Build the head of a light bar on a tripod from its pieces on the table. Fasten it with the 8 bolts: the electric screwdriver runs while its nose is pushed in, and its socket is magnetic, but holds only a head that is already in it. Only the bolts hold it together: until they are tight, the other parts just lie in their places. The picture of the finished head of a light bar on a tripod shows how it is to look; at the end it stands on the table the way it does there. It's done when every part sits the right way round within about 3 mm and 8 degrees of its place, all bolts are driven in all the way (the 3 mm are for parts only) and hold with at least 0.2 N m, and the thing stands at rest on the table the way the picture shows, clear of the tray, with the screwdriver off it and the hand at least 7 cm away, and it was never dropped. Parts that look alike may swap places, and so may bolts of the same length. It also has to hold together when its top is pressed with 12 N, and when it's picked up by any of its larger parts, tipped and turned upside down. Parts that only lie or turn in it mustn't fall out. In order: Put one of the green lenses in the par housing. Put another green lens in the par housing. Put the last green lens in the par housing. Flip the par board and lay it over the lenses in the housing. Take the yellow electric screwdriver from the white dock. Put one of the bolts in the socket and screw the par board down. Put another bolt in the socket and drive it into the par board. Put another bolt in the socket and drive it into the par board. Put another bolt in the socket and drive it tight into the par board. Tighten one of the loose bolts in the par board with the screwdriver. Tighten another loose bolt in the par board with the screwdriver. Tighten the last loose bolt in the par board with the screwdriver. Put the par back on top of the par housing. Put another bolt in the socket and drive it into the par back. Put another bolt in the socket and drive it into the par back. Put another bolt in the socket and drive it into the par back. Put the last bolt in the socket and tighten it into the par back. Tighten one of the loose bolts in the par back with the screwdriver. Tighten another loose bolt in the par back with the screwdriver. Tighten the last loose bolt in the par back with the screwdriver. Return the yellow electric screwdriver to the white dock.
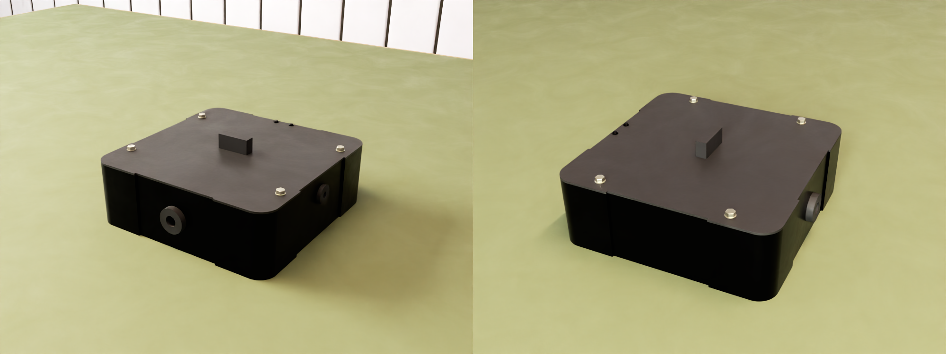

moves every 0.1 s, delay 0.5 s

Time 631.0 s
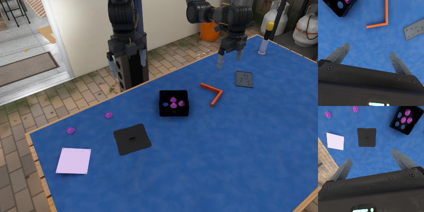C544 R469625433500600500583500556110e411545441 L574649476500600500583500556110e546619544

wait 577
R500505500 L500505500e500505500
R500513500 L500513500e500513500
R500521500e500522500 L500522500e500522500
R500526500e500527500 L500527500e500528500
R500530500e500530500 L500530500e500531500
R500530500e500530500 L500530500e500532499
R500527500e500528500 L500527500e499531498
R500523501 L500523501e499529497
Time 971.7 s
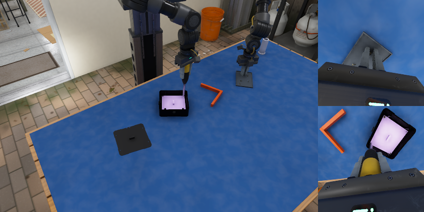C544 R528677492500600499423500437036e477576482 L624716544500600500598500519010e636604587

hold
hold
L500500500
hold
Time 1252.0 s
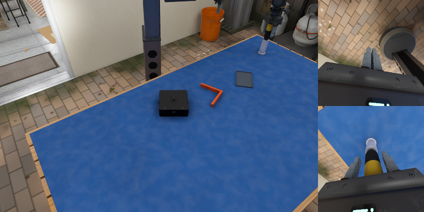C544 R671682607500600500542500409058e625584576 L610687704500600500454500411013e594580751

R499463499 L500500500500500500512
R500464499
R500470499 L500500500500500500503
R500480499
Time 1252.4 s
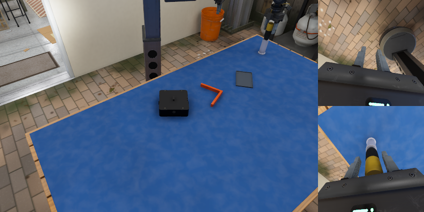C544 R672673607500600500542500409058e627577574 L610687704500600500454500411043e594580751

R500488500
R500495500
hold
R500500500
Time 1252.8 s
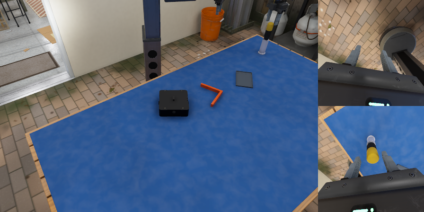C544 R672659607500600500541500409058e627567570 L610687704500600500454500411058e594580751

hold
hold
hold
hold
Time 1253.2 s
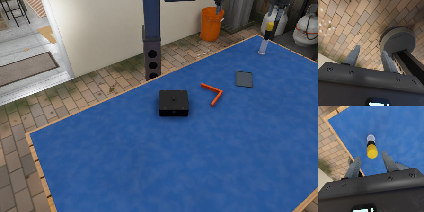C544 R672656607500600500542500409058e627565570 L610687704500600500454500411058e594580751

hold
hold
hold
hold
